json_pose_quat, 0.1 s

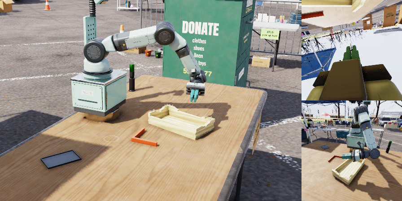R 529 4 182, 18 -96 -21, 98 19 0, 6. Camera 987 -1631 770, -37 87 -34, 92 39 2
{"arm": {"position": [0.529, 0.004, 0.182], "rotation": [0.485, 0.494, 0.599, -0.402], "gripper": 0.006}}

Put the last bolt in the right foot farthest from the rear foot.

{"arm": {"position": [0.559, 0.044, 0.168], "rotation": [0.532, 0.432, 0.629, -0.368], "gripper": 0.000}}
